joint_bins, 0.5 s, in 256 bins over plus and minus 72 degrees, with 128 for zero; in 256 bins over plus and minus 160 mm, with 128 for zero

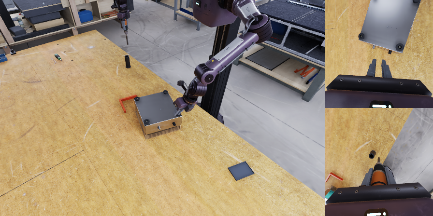R joints 88 63 -97 70 -82 3 -38, 507 -475 1094, -1 1 -100, -71 -71 0, 32. L joints 83 71 -116 76 -37 20 18, 520 449 991, 30 -30 -91, -95 -16 -26, 15. Torso joints 924. Base. Camera 897 1087 1748, -30 -65 -70, -91 41 0

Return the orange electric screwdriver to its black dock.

131 115 108 123 143 137 138 1 128 128 128 128 128 128 128 36 127 128 128 128
